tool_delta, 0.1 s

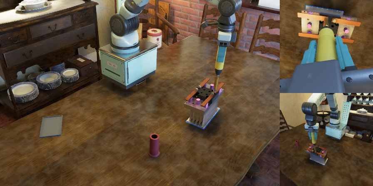R 347 538 1098, 0 100 0, -28 0 -96, 36. Camera 877, 0 55 84, 100 0 0

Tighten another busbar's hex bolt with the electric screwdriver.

R500501502500500500490
